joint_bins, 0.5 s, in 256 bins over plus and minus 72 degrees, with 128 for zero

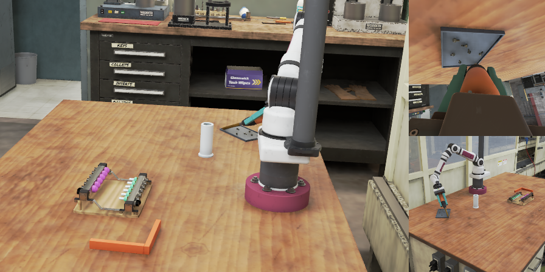R joints 105 57 90 56 61 45, 58 -510 57, 69 -33 -64, 59 77 24, 32. Camera 150 1472 652, 3 -95 -31, -100 -5 5

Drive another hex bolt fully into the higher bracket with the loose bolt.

130 132 120 118 139 157 0
